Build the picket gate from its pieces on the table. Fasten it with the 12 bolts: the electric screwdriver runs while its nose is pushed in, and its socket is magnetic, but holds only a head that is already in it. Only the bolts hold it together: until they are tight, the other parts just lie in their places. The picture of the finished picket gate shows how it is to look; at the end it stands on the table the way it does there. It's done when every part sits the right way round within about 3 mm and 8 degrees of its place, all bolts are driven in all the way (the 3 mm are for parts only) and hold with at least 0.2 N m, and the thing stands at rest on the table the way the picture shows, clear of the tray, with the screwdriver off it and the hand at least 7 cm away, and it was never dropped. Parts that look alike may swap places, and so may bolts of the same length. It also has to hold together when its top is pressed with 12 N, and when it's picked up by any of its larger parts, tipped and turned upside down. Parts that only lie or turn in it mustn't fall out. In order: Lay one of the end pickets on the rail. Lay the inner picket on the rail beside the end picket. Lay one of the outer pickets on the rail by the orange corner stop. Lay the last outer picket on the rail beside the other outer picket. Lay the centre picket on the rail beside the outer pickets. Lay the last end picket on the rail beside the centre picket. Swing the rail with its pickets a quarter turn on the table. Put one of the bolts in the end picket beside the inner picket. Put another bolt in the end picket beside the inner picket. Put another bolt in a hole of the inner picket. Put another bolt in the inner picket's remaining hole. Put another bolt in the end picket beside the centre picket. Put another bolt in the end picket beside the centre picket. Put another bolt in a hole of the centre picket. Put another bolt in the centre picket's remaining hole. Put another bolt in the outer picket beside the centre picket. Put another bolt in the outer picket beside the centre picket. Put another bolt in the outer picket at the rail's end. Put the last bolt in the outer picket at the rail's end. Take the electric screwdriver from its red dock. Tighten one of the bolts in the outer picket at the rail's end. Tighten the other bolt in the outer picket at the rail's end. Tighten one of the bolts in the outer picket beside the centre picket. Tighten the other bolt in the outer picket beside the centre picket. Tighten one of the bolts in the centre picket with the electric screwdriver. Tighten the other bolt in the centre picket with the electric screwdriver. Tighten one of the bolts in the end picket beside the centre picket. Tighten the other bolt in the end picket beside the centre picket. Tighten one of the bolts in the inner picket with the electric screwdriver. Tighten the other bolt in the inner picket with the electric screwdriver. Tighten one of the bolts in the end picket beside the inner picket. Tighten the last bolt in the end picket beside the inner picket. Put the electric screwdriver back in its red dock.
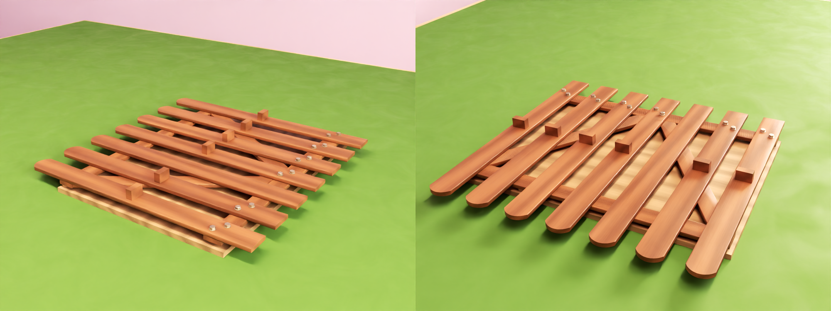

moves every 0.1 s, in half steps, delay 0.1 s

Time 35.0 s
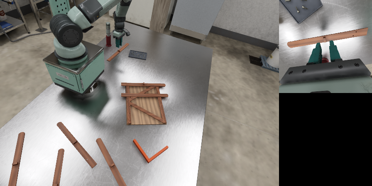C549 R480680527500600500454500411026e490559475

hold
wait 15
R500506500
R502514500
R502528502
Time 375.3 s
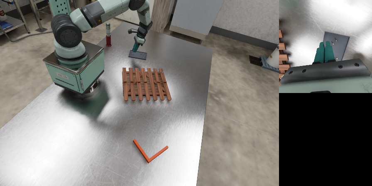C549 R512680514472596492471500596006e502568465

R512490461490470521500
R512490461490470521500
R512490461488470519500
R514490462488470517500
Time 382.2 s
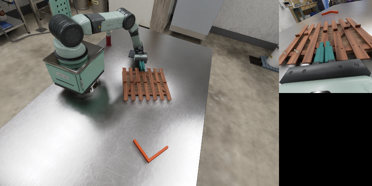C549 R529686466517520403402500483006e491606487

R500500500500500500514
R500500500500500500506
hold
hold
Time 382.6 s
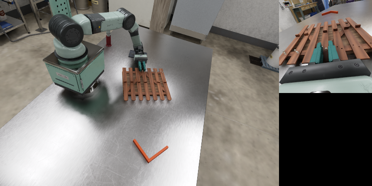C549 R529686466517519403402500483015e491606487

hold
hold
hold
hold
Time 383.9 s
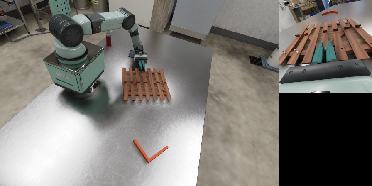C549 R529686466517519403402500483012e491606487

hold
hold
hold
hold
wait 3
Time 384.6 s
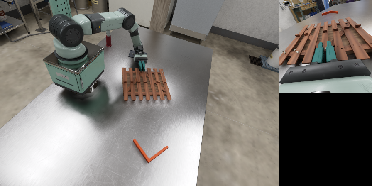C549 R529686466517519403402500483012e491606487

hold
hold
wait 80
R500494502
R500484502
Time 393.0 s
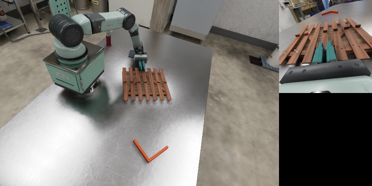C549 R529686466517519403402500483012e491606487

R500476504502498500500
R501472508504492502500
R502474516508486503500
R505478526514478503500
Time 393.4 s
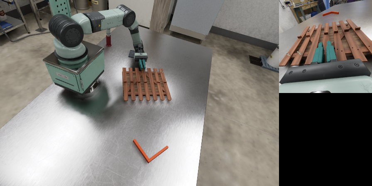C549 R530681467519521404402500480012e491601488

R507484531517474504503
R508488535519470506500
R508490535519468508500
R506490536519468508495
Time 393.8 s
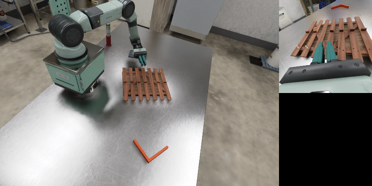C549 R531678473535532412407500463015e488589489

R503492534517468510500
R501496534517468512500
R501496534517468512500
R499496534515468513500
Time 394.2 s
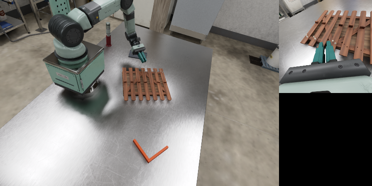C549 R532676480551546427418500442010e485577489

R497496532513468513500
R497498532514470515500
R497498532514470517500
R497498530514470517500
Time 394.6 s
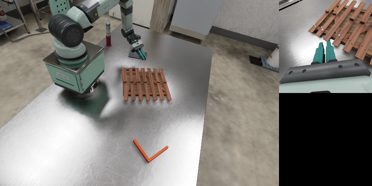C549 R531676487561558446434500425010e484567487

R495496531512468517500
R493498529510468517500
R491500529510468517500e507470473
R491500529510468517500
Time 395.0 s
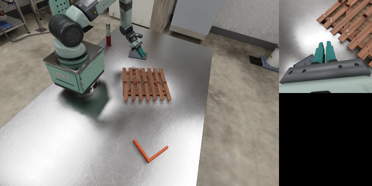C549 R530675494563570466453499412010e483559482

R491500529508468519500
R489500529506468520500
R489500527506470520500
R487500527504468520500
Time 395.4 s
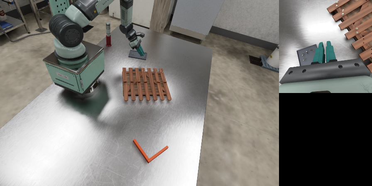C549 R528675500559579484475500403010e485554477

R487500527502468520500
R484502526502468520500
R482502526502468520500
R480504524500468520500
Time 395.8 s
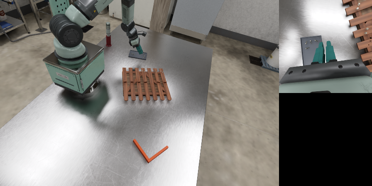C549 R525675505549587498498500400010e487551472

R480504524498470520500
R478506524496470520500
R478504524496468520500
R478506524496468520500
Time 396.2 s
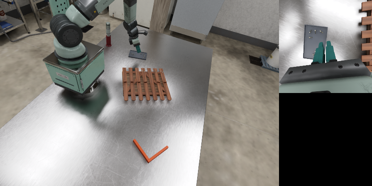C549 R521676510535593507520499402010e489550469

R478506524494468519500
R474508523492468519500
R474508523492468519500
R474510523490468517500
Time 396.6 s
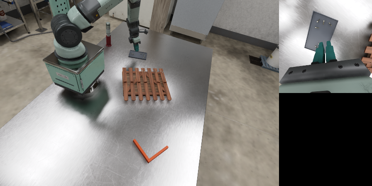C549 R516677516520598509542499409010e496554463

R474512521490468517500
R472514519490470517500
R474516517491474513500
R477518514493478509500
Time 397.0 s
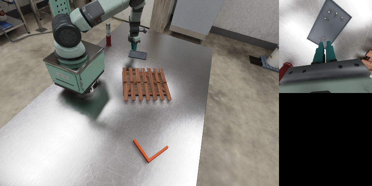C549 R510680520506600504561500421010e502563460

R485518512495484507500
R492520505
R496516502
hold
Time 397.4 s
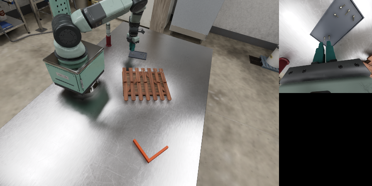C549 R507683522501600501570500429010e503569463

R502500500500500500500
hold
hold
hold
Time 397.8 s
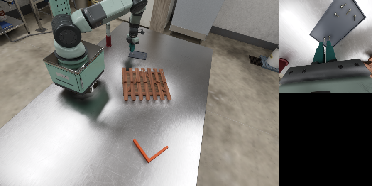C549 R507684522501600500570500429010e504569463

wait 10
R500502502
R502508504
R507514507
R511520513500502500500
R514522517498504500500
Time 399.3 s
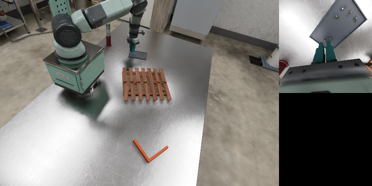C549 R508686523501600501570500428010e504571464

R514522517
R509520511500502500500
R505514506
R502508502
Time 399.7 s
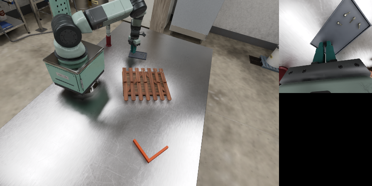C549 R510691526500600500568500427010e504577466

hold
hold
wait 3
R500502500
R500506500
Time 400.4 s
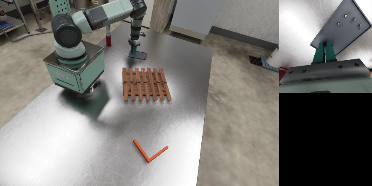C549 R510691526501600500568500427010e504577467

R500508500
R500506500
R500504500
R500504500
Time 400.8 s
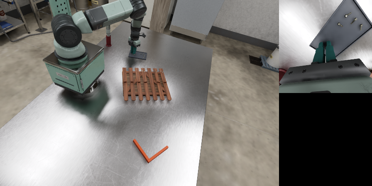C549 R510693526501600500568500427010e504578467

hold
R500504500
hold
R500500500
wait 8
R500500498500500500490
hold
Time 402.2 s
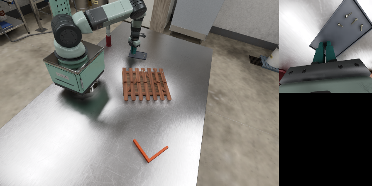C549 R510693526501600500568500427010e504579467

R500500500
hold
hold
hold
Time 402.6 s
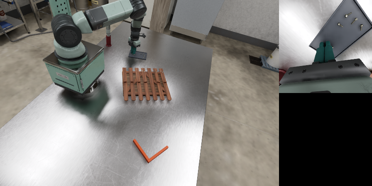C549 R510693526501600500568500427006e504579467

hold
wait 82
R500496500
R500486500
R504472500502502500500
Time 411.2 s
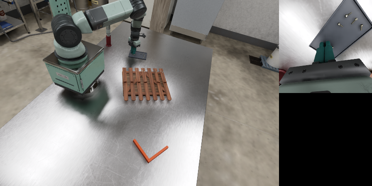C549 R510693526501600500568500427006e504579467

R518460496504504498500
R537452490505510493500
R563450484509518489500
R582454480512526483500
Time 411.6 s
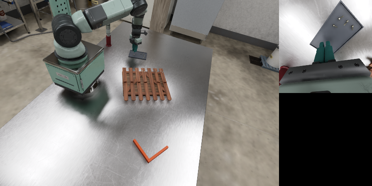C549 R514685525503600502566500425006e504572463

R588462477514528479500
R582468476514530477500
R578472472514530477500
R571474471512530477500
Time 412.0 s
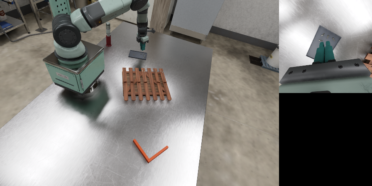C549 R531677521518598510550500413006e503564458

R561478470510528477500
R555480470508528475500
R549484467508528475500
R543484464505530473500e464478538
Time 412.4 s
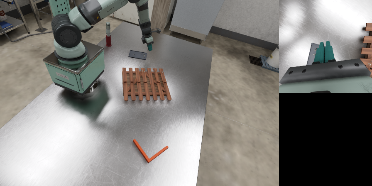C549 R545672514536592511530500405006e498556461

R534486462503530474500
R529488463503530474500
R520490460503530474500
R512492459501530474500
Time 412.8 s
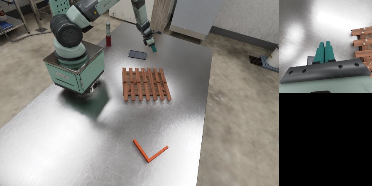C549 R552669507555584505510500400006e491553468

R506492457499530474500
R502494456497530474500
R493496454495530474500
R485498451495530474500
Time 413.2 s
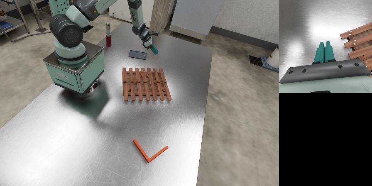C549 R554668498569572492488500401006e489554472

R477500450493530475500
R473502450491530475500
R463504449489530475500
R457504450489530475500
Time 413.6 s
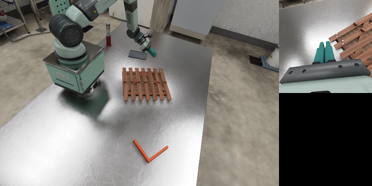C549 R550668487577558473467500405006e486558478

R449506449488530477500
R445510447486530477500
R440516446486530477500
R432522442486530479500
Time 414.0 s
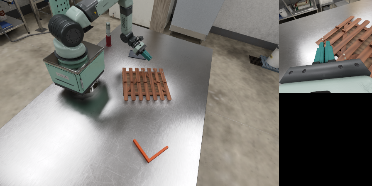C549 R540669477578541453448500414006e483566486

R430528445484528481500
R433536452484526483500
R451540469489520487500
R470540481493512493500
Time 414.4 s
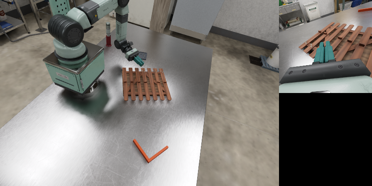C549 R526675465571524434432500426006e480580494

R487532491
R498524496
hold
hold
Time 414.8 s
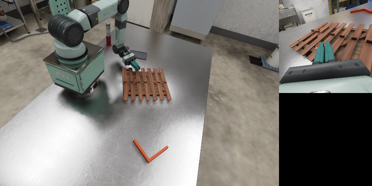C549 R522681463568520430428500430006e480589496

hold
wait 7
R498502500
R496504496
R496504496
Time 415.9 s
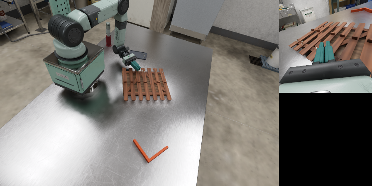C549 R522682463569520430428500430006e480589496

R498504498
R500506500
R502506500
R502504500
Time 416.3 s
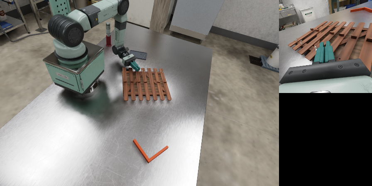C549 R521683462569520430428500430006e480590496

R500504502
hold
R500502500
R500502500
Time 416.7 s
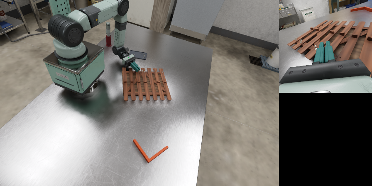C549 R522684463569520430428500430006e480591496

R500504500
hold
R500502502
hold
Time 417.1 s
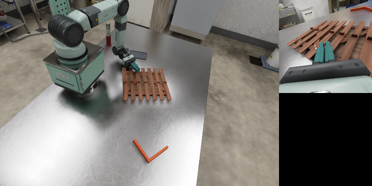C549 R522684462568520430428500430006e480591496

R502502502
R502504502
hold
R500502502502500500500
hold
